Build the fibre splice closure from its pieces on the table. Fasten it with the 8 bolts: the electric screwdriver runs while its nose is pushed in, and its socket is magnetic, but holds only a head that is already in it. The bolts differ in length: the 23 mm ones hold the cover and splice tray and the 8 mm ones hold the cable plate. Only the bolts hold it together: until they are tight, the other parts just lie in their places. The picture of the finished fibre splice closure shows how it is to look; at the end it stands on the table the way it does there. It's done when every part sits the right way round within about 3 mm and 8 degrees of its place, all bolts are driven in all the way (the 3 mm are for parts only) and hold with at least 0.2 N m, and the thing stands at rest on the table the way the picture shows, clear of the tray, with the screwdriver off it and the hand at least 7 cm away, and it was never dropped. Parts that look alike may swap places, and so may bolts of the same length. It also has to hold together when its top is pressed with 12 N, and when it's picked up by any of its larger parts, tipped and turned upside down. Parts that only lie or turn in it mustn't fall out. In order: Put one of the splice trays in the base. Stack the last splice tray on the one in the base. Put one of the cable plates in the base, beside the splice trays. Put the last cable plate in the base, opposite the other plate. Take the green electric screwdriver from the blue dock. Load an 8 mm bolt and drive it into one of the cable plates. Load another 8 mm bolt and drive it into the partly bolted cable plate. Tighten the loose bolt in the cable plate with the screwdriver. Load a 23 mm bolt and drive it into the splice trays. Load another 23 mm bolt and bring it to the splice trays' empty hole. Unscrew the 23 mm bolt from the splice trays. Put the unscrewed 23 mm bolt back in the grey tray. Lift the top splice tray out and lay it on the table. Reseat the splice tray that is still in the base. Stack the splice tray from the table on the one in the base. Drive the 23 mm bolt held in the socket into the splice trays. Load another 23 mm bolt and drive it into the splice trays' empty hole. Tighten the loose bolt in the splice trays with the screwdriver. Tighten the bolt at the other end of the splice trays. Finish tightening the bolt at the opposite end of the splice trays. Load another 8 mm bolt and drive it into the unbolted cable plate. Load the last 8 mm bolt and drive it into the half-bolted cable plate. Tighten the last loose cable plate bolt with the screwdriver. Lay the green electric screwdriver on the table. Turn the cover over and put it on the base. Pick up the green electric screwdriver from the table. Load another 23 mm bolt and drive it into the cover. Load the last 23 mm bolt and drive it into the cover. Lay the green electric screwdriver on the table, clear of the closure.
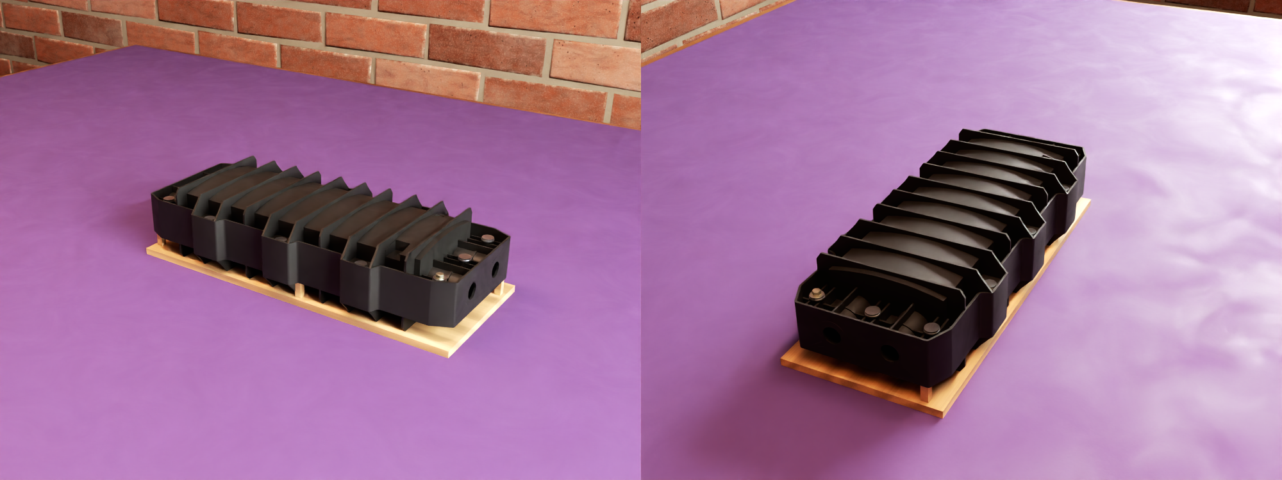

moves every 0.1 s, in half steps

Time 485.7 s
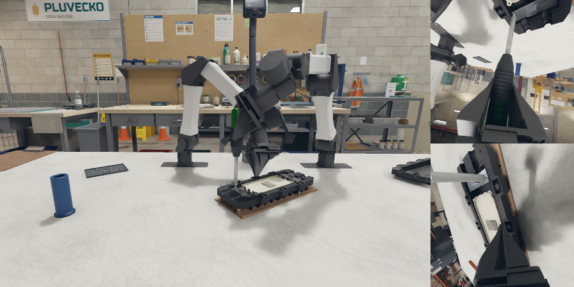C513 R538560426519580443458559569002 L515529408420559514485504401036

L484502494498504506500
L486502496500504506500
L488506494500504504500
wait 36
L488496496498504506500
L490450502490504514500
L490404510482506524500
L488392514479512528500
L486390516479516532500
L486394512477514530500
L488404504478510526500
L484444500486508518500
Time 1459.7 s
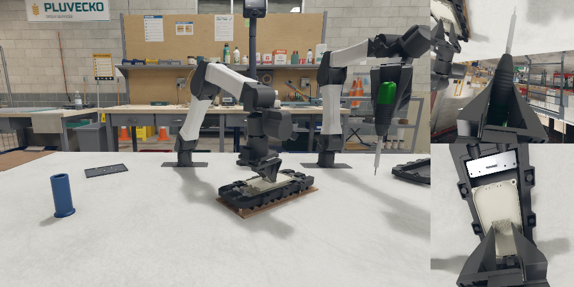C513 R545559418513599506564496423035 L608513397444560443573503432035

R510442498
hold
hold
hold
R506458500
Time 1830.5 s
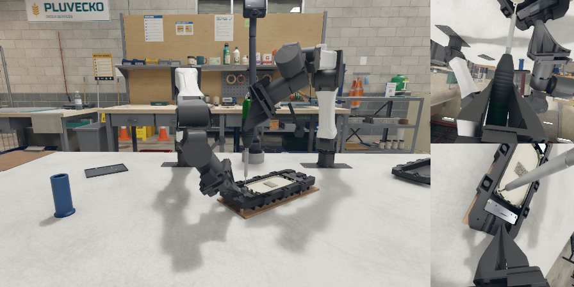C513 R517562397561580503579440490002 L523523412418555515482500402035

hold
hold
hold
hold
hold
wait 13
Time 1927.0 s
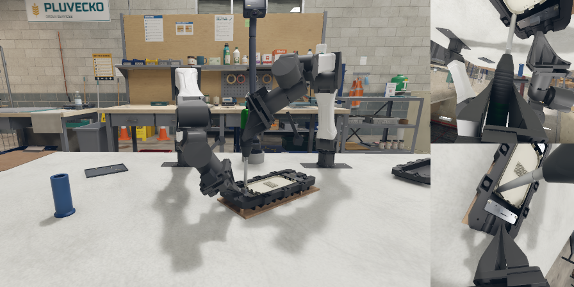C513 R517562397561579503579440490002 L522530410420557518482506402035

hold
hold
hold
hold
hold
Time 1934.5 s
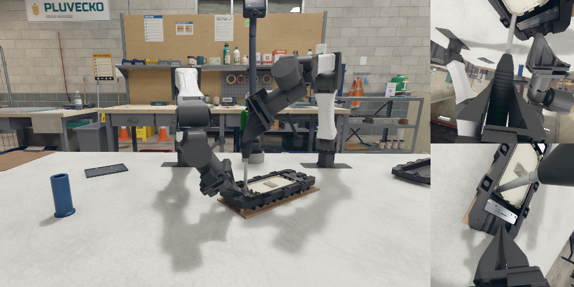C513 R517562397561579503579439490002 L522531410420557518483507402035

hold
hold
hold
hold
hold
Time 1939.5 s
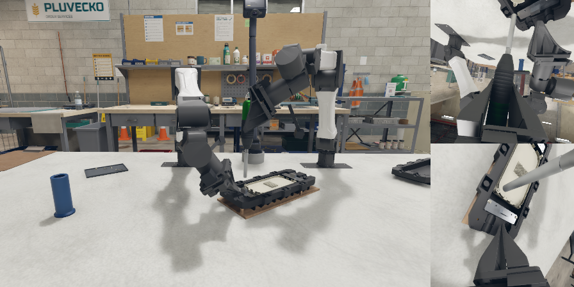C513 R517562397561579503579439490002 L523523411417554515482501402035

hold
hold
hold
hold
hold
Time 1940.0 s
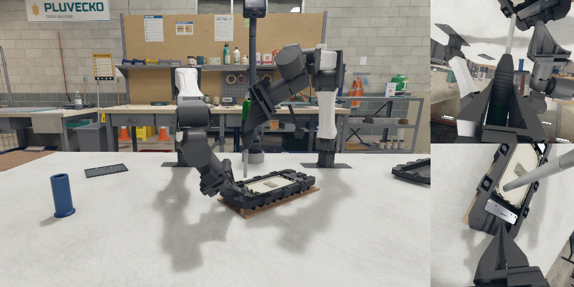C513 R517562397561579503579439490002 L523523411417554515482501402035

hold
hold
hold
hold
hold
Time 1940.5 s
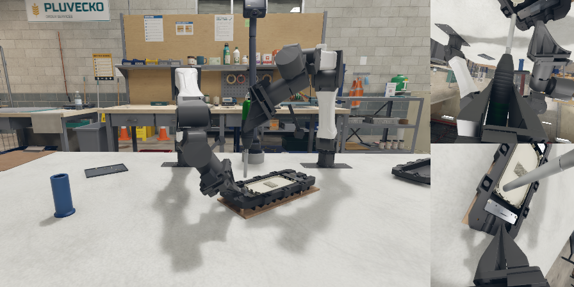C513 R517562397561579503579439490002 L523523411417554515482501402035

hold
hold
hold
hold
hold
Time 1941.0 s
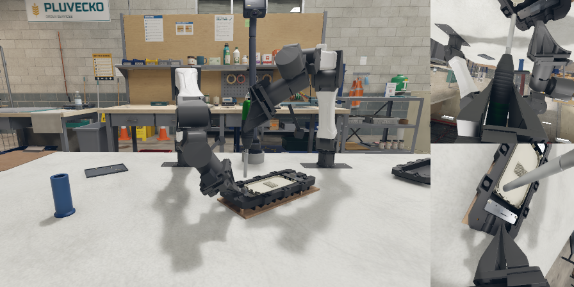C513 R517562397561579503579439490002 L523523411417554515482501402035

hold
hold
hold
hold
hold
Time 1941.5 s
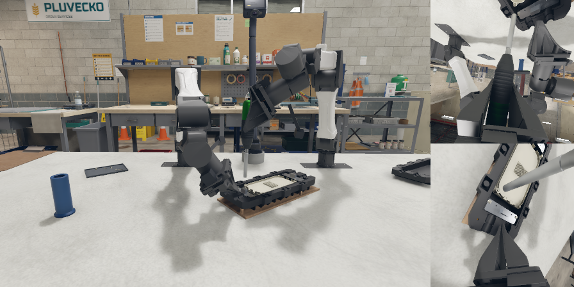C513 R517562397561579503579439490002 L523523411417554515482501402035

hold
hold
hold
hold
hold
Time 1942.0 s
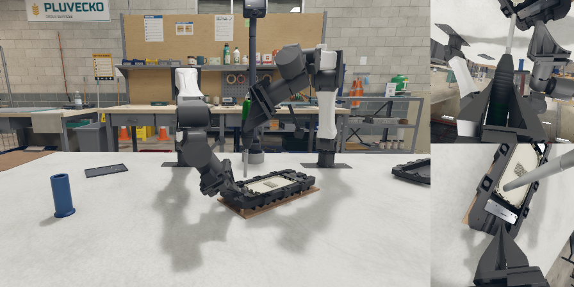C513 R517562397561579503579439490002 L523523411417554515482501402035

hold
hold
hold
hold
hold
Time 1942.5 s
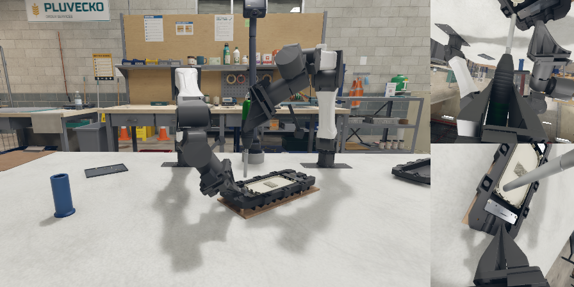C513 R517562397561579503579439490002 L523523411417554515482501402035

hold
hold
hold
hold
hold
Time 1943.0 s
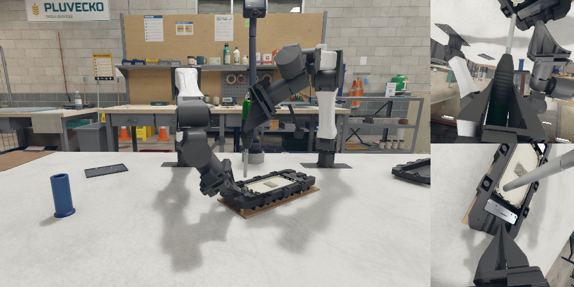C513 R517562397561579503579439490002 L523523411417554515482501402035

hold
hold
hold
hold
hold
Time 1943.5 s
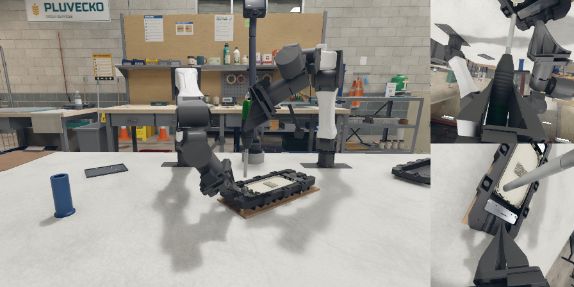C513 R517562397561579503579439490002 L523523411417554515482501402035

hold
hold
hold
hold
hold
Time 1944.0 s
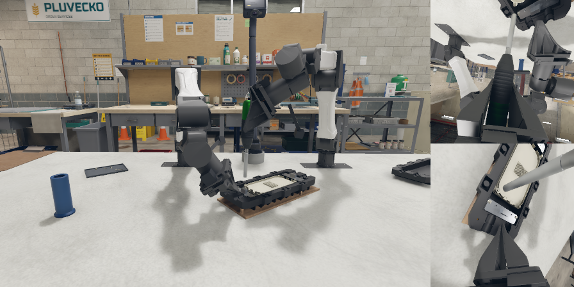C513 R517562397561579503579439490002 L523523411417554515482501402035

hold
hold
hold
hold
hold
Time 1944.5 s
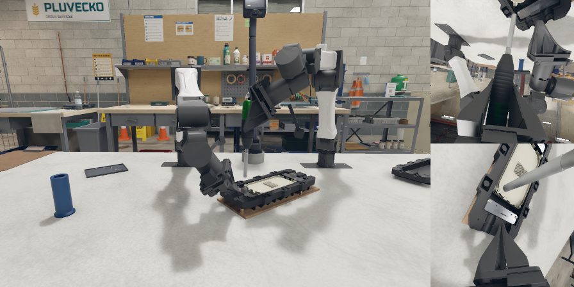C513 R517562397561579503579439490002 L523523411417554515482501402035

hold
hold
hold
hold
hold
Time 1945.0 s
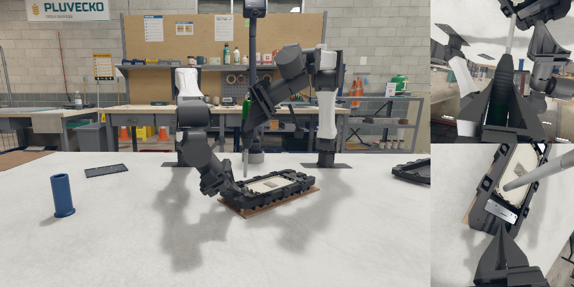C513 R517562397561579503579439490002 L523523411417554515482501402035

hold
hold
hold
hold
hold
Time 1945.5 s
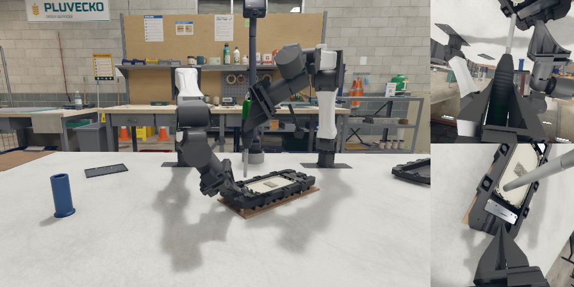C513 R517562397561579503579439490002 L523523411417554515482501402035

hold
hold
hold
hold
hold
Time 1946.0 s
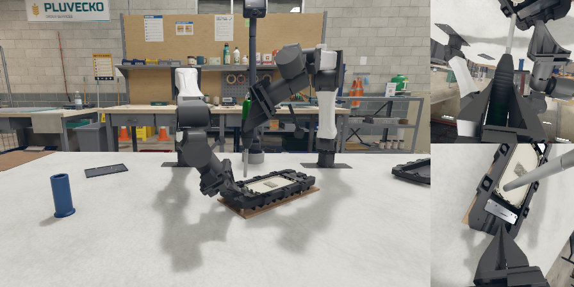C513 R517562397561579503579439490002 L523523411417554515482501402035

hold
hold
hold
hold
hold
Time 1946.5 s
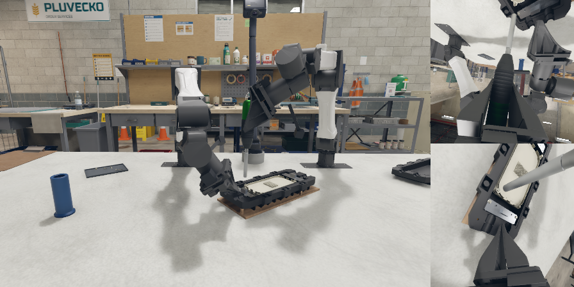C513 R517562397561579503579439490002 L523523411417554515482501402035

hold
hold
hold
hold
hold
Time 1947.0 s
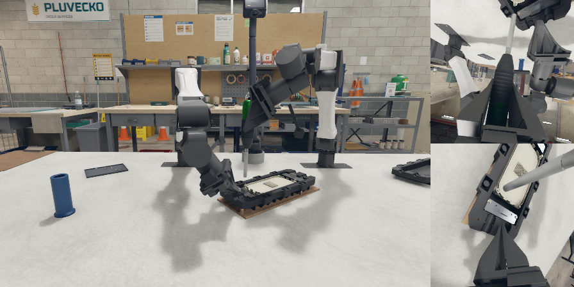C513 R517562397561579503579439490002 L523523411417554515482501402035

hold
hold
hold
hold
hold
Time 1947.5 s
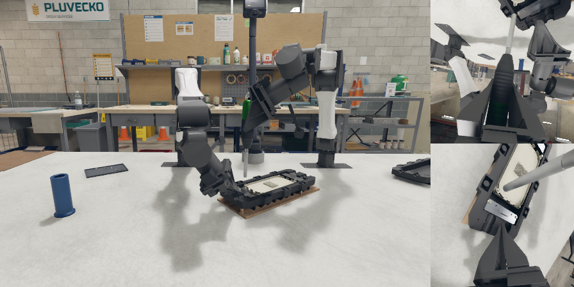C513 R517562397561579503579439490002 L523523411417554515482501402035

hold
hold
hold
hold
hold
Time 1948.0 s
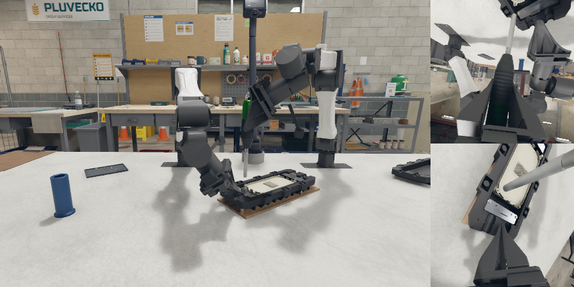C513 R517562397561579503579439490002 L523523411417554515482501402035

hold
hold
hold
hold
hold
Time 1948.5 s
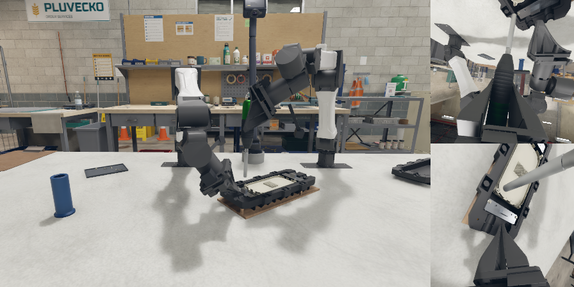C513 R517562397561579503579439490002 L523523411417554515482501402035

hold
hold
hold
hold
hold
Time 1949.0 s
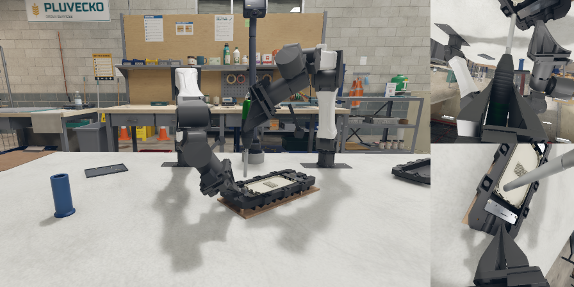C513 R517562397561579503579439490002 L523523411417554515482501402035

hold
hold
hold
hold
hold
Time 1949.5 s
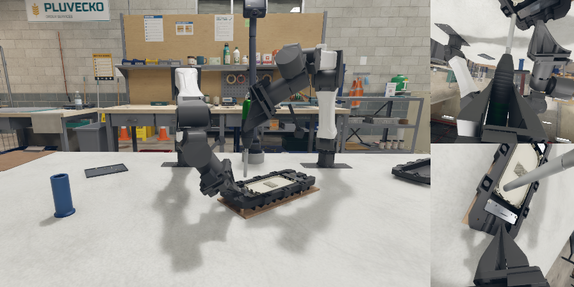C513 R517562397561579503579439490002 L523523411417554515482501402035

hold
hold
hold
hold
hold
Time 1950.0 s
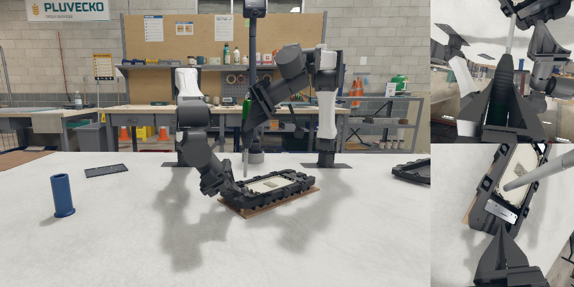C513 R517562397561579503579439490002 L523523411417554515482501402035

hold
hold
hold
hold
hold
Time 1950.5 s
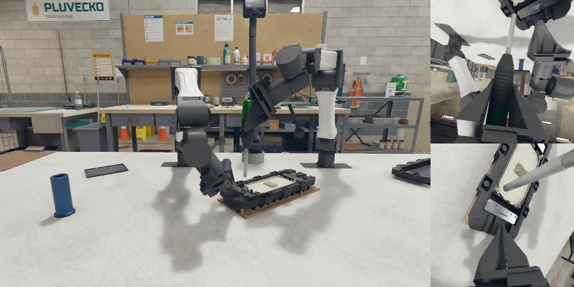C513 R517562397561579503579439490002 L523523411417554515482501402035

hold
hold
hold
hold
hold
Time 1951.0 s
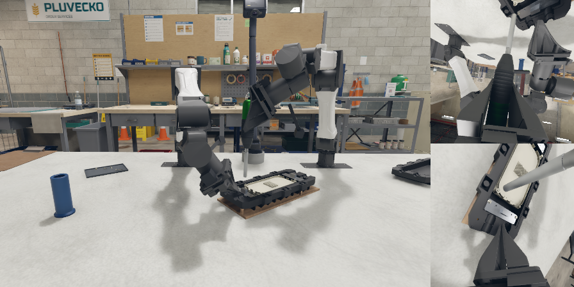C513 R517562397561579503579439490002 L523523411417554515482501402035

hold
hold
hold
hold
hold
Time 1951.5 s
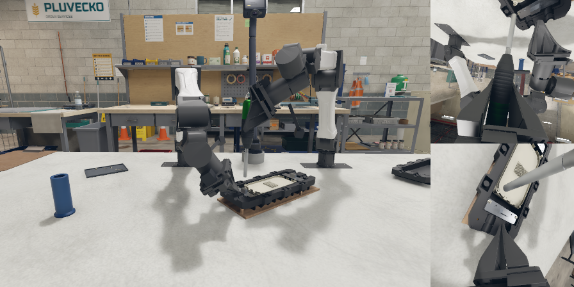C513 R517562397561579503579439490002 L523523411417554515482501402035

hold
hold
hold
hold
hold
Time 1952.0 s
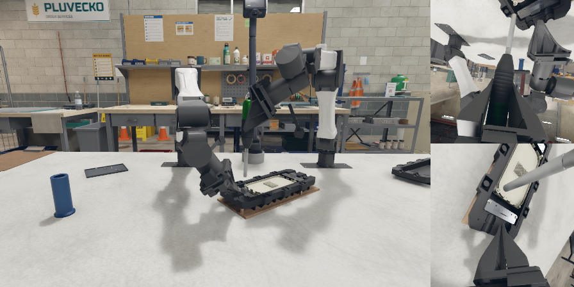C513 R517562397561579503579439490002 L523523411417554515482501402035

hold
hold
hold
hold
hold
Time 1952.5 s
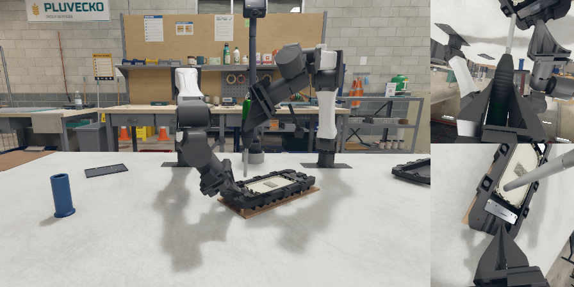C513 R517562397561579503579439490002 L523523411417554515482501402035

hold
hold
hold
hold
hold
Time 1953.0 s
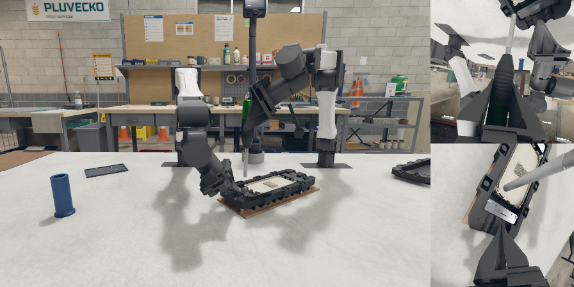C513 R517562397561579503579439490002 L523523411417554515482501402035

hold
hold
hold
hold
hold
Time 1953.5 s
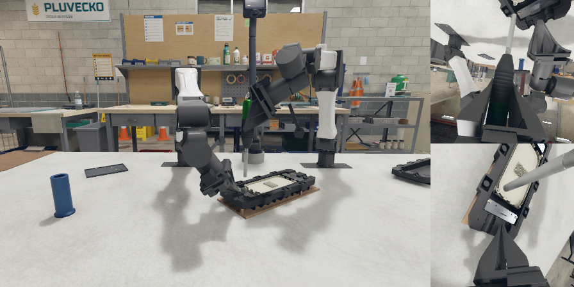C513 R517562397561579503579439490002 L523523411417554515482501402035

hold
hold
hold
hold
hold
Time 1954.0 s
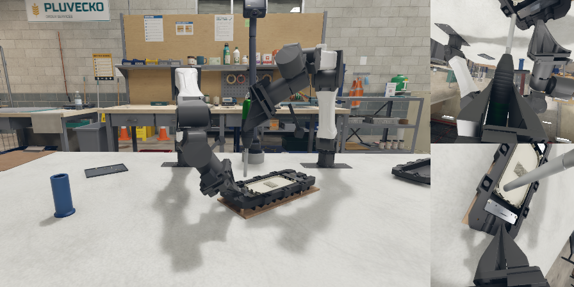C513 R517562397561579503579439490002 L523523411417554515482501402035

hold
hold
hold
hold
hold
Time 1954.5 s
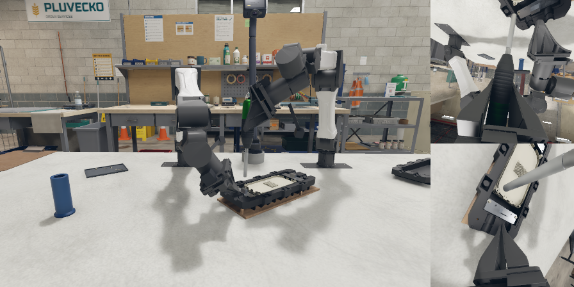C513 R517562397561579503579439490002 L523523411417554515482501402035

hold
hold
hold
hold
hold
